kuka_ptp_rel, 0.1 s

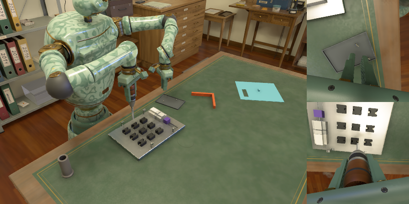R joints 108 44 -84 119 -123 119 36, 442 -168 204, 1 0 -100, 0 -100 0, 38. L joints 111 34 -108 111 -114 88 -82, 468 130 97, -1 -1 -100, -75 67 0, 14. Torso joints 234. Base. Camera 930 -903 775, -38 73 -57, 89 45 -1

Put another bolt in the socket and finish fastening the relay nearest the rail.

R: GRIP(27.7)
L: PTP_REL {A1 -1.15, A2 0.22, A3 0.58, A4 0.01, A5 -1.08, A6 0.33, A7 7.55}
L: GRIP(8.8)
